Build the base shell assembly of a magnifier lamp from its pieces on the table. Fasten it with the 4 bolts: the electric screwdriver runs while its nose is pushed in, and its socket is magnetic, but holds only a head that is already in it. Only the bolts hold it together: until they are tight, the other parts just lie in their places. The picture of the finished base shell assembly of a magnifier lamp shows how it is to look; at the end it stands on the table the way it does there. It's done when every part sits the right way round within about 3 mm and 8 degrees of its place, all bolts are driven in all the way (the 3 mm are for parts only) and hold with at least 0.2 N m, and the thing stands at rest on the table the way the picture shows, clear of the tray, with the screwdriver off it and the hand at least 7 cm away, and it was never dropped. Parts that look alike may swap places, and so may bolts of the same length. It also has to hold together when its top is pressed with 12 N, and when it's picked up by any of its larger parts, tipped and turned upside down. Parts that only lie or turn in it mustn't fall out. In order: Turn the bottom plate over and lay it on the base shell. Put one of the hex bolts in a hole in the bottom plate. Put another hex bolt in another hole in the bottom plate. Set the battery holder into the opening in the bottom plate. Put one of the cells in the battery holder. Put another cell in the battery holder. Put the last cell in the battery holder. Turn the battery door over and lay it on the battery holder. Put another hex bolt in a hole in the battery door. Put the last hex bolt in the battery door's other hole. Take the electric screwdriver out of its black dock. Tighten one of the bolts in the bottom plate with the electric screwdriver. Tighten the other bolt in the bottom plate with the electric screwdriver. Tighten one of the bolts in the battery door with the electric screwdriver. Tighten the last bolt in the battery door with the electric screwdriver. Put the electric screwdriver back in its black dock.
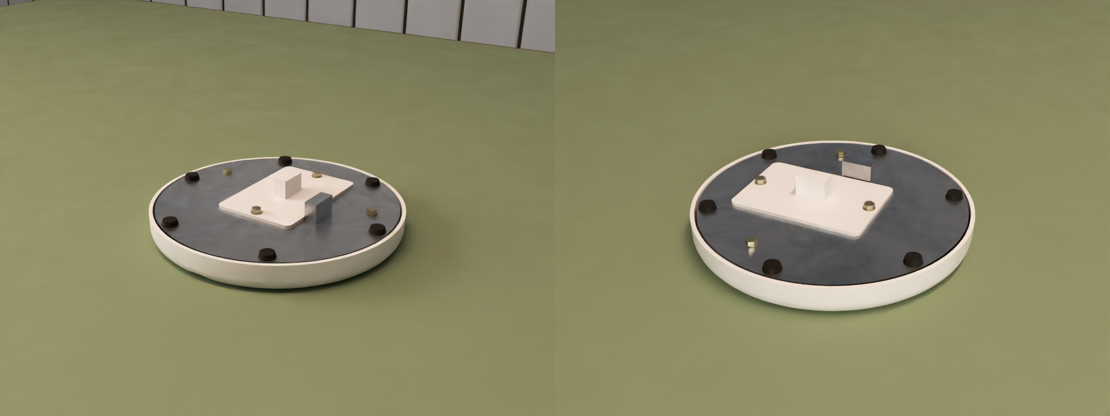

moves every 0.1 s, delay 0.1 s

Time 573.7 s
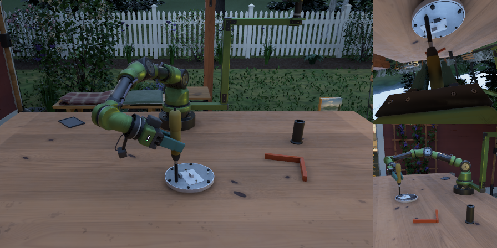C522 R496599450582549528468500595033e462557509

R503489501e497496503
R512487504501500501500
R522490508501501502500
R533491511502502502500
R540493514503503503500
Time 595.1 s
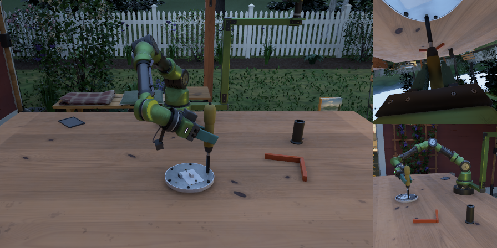C522 R521599462582550529467500594032e466539516

hold
hold
hold
hold
hold
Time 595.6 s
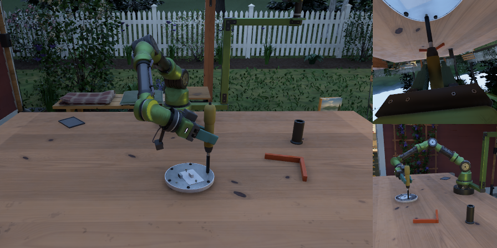C522 R521599462582550528467500594032e466539516

hold
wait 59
R499497500
R498492499
R496488495501501500500
R490489487501502499500
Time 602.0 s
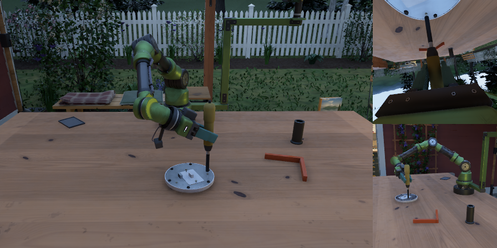C522 R520597462582549528467500595032e466539517

R484492480502503498500
R480494476502503497500
R481496476502503497500
R485499480502503498500
R490503486501503499500
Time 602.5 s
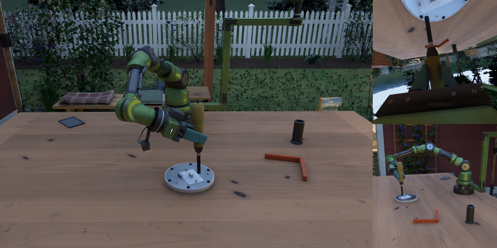C522 R512593451585546526472498596032e464548512

R495507494
R498507498
R500504500
hold
R500499500
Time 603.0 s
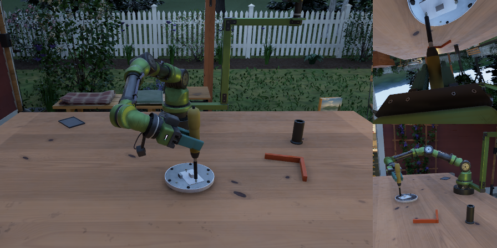C522 R510596448586545524474497596032e464553510

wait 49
R500500500
R500502500
R500504500
R500503500
R500503500
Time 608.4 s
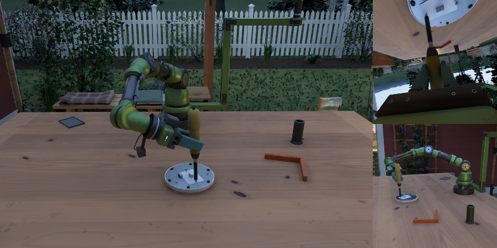C522 R510597448586545524474497596032e464553510

R500503500
hold
R500503501
R500504501
hold
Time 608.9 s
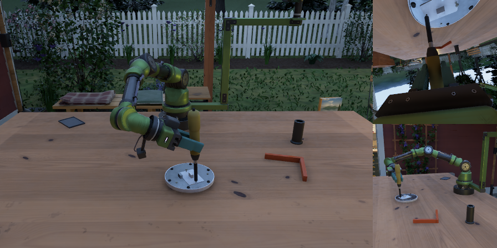C522 R510598448586545524474498597032e464554510

hold
R501503501
R501503501500500501500
R502503503499500501500
R502504503498500501500
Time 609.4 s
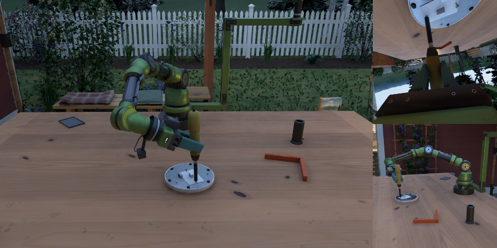C522 R510598448586545524474498597032e464553510

R503504503499500502500
R503504503499499502500
R502504503499499501500
R502504503499500501500
hold
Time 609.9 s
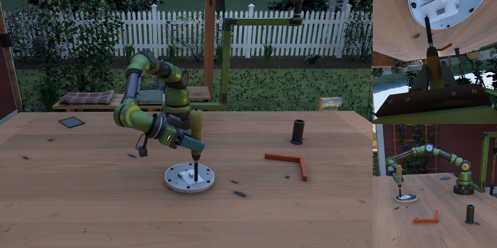C522 R511599449584549523474501596032e464550511

R501503501501500500500
hold
R501504501
hold
hold
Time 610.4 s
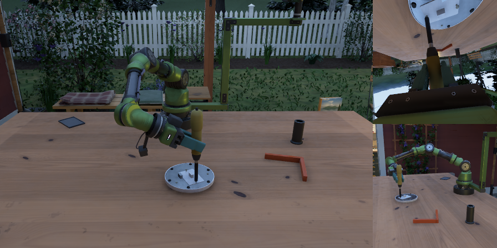C522 R511599450584549522474501597032e464549512

hold
hold
hold
hold
hold
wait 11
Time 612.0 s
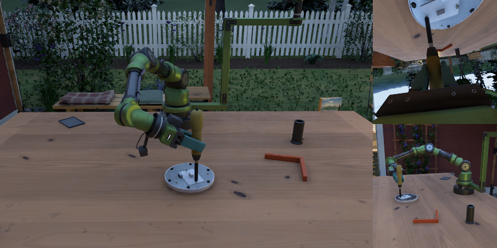C522 R511599450584549522474501597032e464549512

hold
hold
hold
hold
hold
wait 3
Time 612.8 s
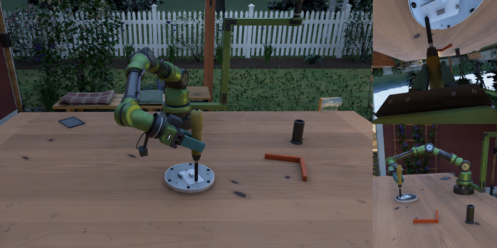C522 R511599450584549522474501597032e464549512

hold
hold
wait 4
R500503500503500499500
R499503497505500499500
R499503495506500498500
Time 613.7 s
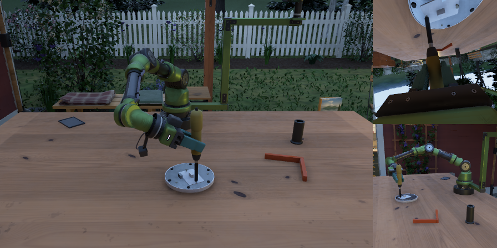C522 R511599449585548523474500597032e464550511

R499503495507500498500
R499503494507500498500
R499503494507500498500
R498503494506500498500
R498502494506500498500
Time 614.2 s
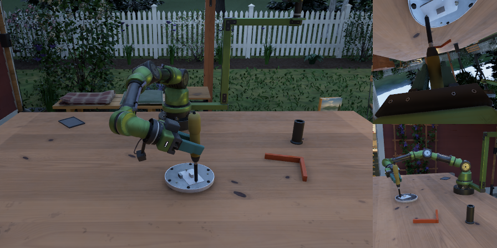C522 R510598446586543527474491596032e466560507

hold
R500503499502500500500
R501503501500500500500
R501503503499500501500
R502502505497500501500
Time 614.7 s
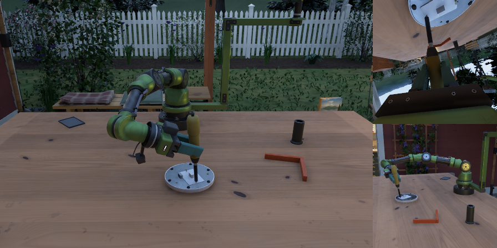C522 R510599445587540529474487596032e469566504

R502502506494500502500
R503502508492500503500
R503502509492500503500
R503503508493500503500
R502503507494500502500
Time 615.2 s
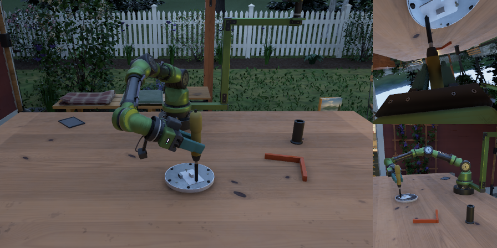C522 R511599448585546525474496597032e465554509

hold
R500503502
hold
hold
hold
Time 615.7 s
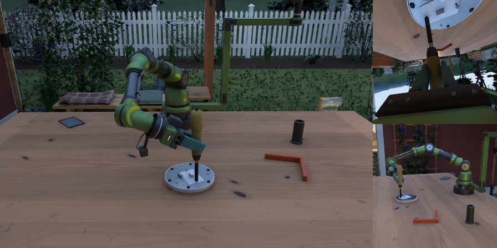C522 R511599450585548522474501597032e463549512

hold
hold
hold
hold
hold
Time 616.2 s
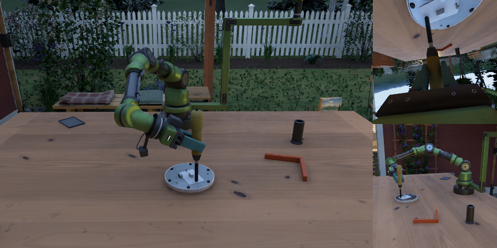C522 R511599450585548522474501597032e463549512

hold
hold
hold
hold
hold
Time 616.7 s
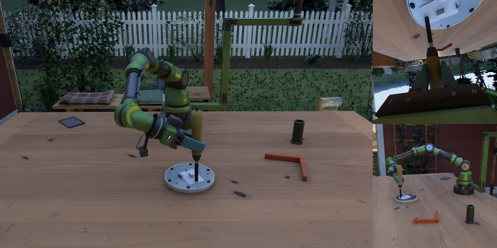C522 R511599450585548522474501597032e463549512

hold
hold
hold
hold
hold
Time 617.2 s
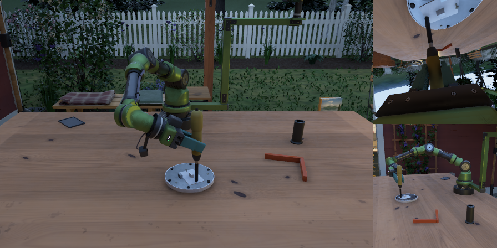C522 R511599450585548522474501597032e463549512

hold
hold
hold
hold
hold
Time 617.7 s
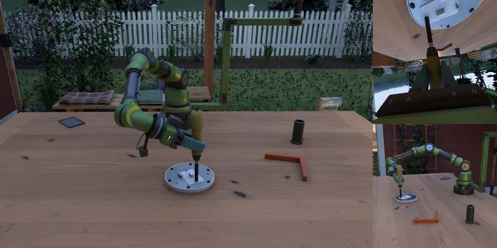C522 R511599450585548522474501597032e463549512

hold
hold
hold
hold
hold
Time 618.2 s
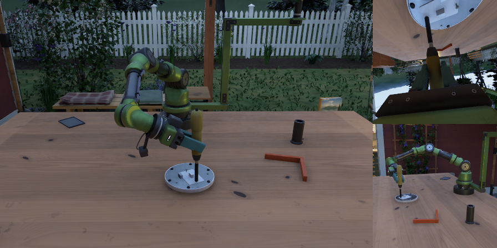C522 R511599450585548522474501597032e463549512

hold
hold
hold
hold
hold
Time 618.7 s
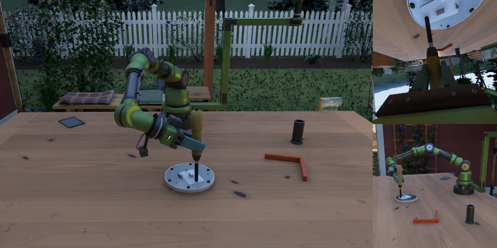C522 R511599450585548522474501597032e463549512

R501503500
hold
hold
hold
R500503500
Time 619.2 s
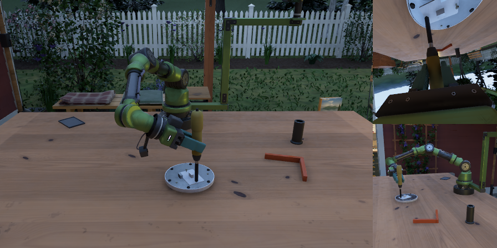C522 R511599450584549522474500597032e463549512

hold
hold
hold
R500503500
hold
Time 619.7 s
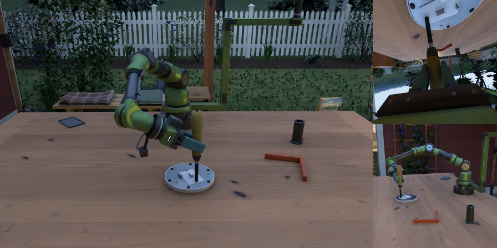C522 R511599450585549522474500597032e463550512

hold
hold
R500503500
hold
hold
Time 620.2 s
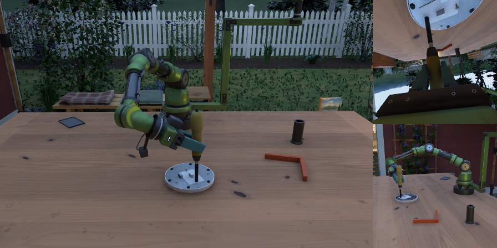C522 R511599450585548522474500597032e463550512

hold
R500503500
hold
hold
R500503501
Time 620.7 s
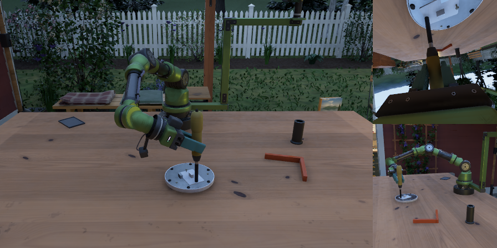C522 R511600450585548522474500597032e463550512

hold
R500503500
hold
hold
hold
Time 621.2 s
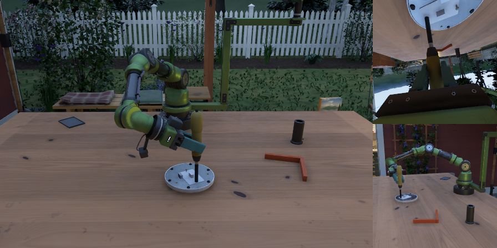C522 R511600450585548522474500597032e463550512

hold
R500503500
hold
hold
R500503500
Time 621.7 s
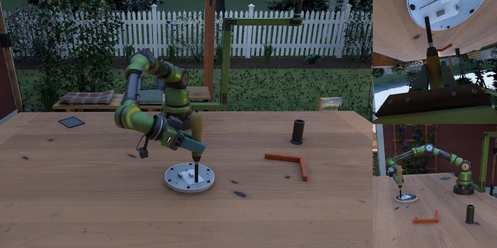C522 R511600450585548522474500597032e463550511

hold
R501503500500501500500
hold
hold
R500503500
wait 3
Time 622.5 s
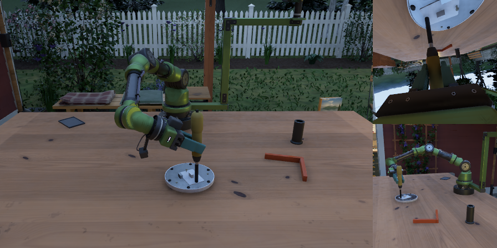C522 R511600450585549522474501597032e463550512

hold
hold
hold
hold
hold
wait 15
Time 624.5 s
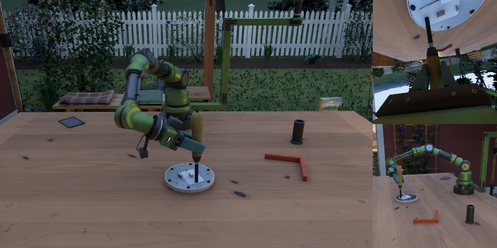C522 R511600450585548522474501597032e463550512

hold
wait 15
R500501500500499500500
R500499500500498500500
R501498501500497501500
R500498501500497501500
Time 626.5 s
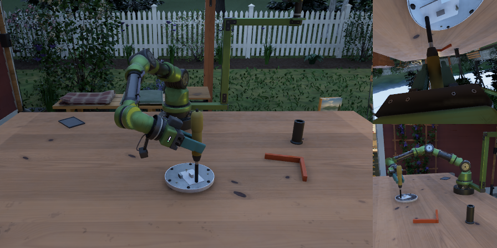C522 R511600450584548524473501596032e463550511

R500497500500497500500
R499495500500497500500
R500494500500497500500
hold
hold
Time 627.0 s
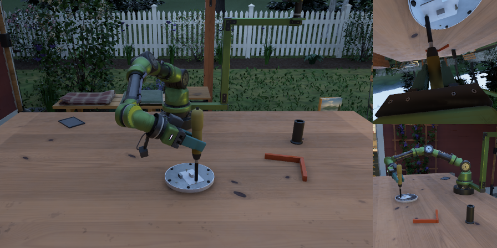C522 R511598450583549528468501595032e465552510

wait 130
R500498500
R499494501
R499489504499500500500
R499490511497500501500
R499494519494501502500
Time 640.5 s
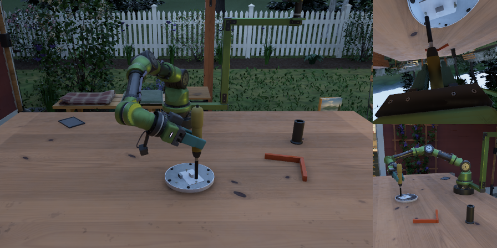C522 R511597450583549528467501595032e465551511

R497496528492502504500
R496497533491502505500e497454535
R496498532492502506500
R497500528494503506500
R497502522496503505500
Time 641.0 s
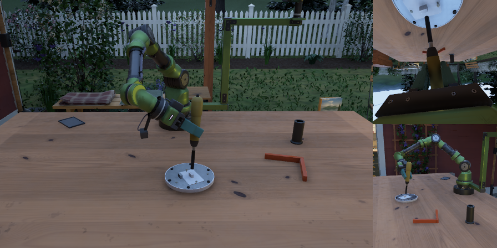C522 R510594465579558517470512595032e462530526

R497505515498502504500
R497507507
R498507502500500501500
R499504500
hold
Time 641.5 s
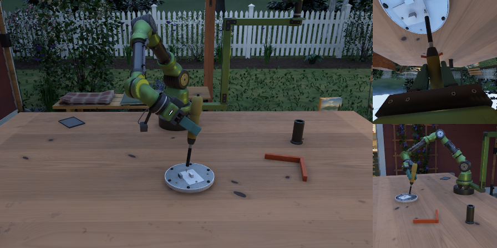C522 R509597472576564512473514595032e463523533

hold
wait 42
R500500499
R500500497501500500500
R500500496502500500500
R500500496503501500500
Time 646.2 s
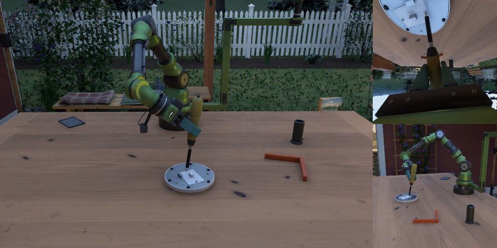C522 R509598471576564513472514595032e463524532

R500501497
R499501498
R499501499
R499501499
R499502499
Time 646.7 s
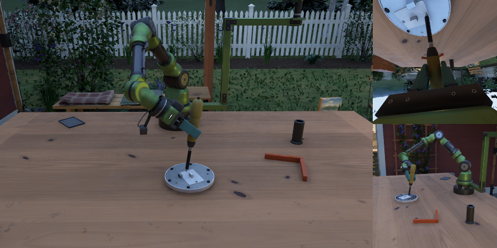C522 R509599470576564514473511596032e463525530

R499502500
R499503500
R499504500
hold
R500503500
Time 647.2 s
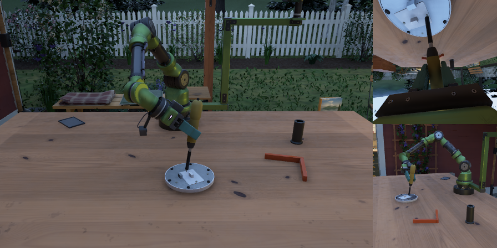C522 R508599470576564514473511596032e463526530

R499503499501500500500
R498503498502500499500
R497502498503500497500
R495501496505500495500
R493501494507500493500
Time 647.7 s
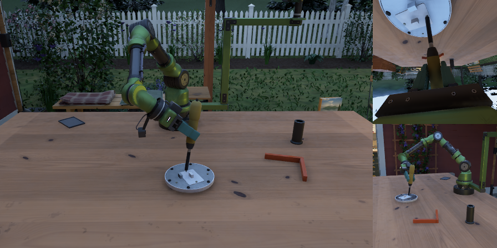C522 R507599468577562515474510596031e462527529

R492501494507500492500
R492502494506500493500
R494502495505500494500
R496503497504500496500
hold
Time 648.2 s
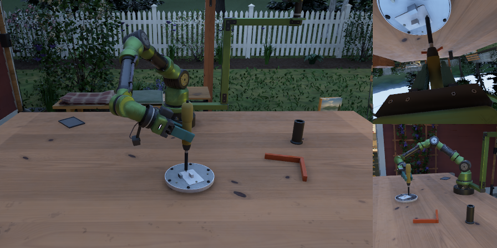C522 R504599465584550521474502597031e457536523

hold
hold
hold
hold
hold
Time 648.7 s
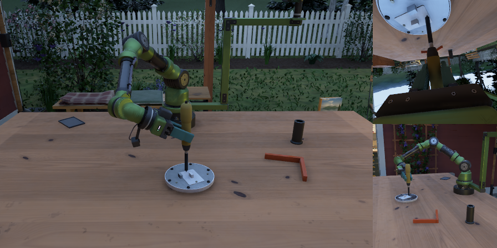C522 R503599465585548522474501597031e457537522

hold
hold
hold
hold
hold
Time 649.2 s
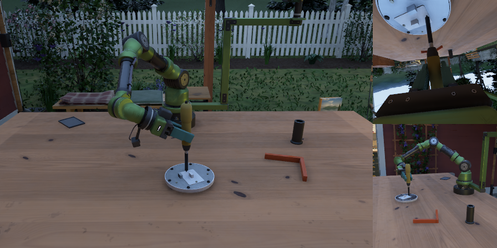C522 R504599465585548522474501597031e457537522

hold
hold
hold
hold
hold
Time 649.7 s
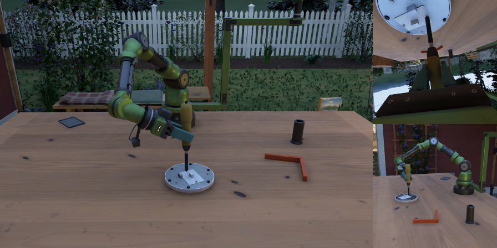C522 R504599465585548522474501597031e457537522

hold
hold
hold
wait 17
R499503499501500500500
R497503498502499499500
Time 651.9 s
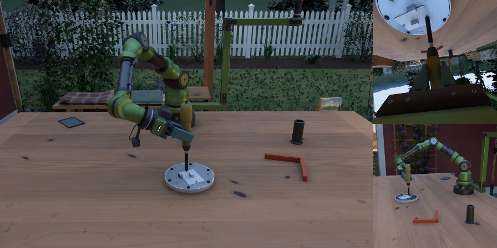C522 R503599465585548522474501597031e457537522

R498503498501499499500
R499503499500500500500
hold
hold
hold
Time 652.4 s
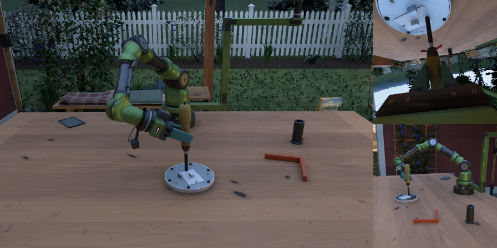C522 R503599464586546523474500597031e456539521

hold
hold
hold
hold
hold
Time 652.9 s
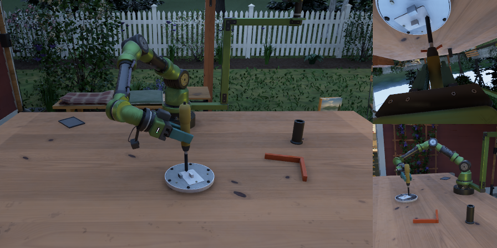C522 R503599464586546523474500597031e456539521

hold
hold
hold
hold
hold
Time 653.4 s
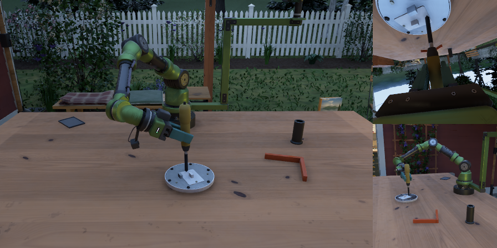C522 R503599464586546523474500597031e456539521

hold
hold
hold
hold
hold
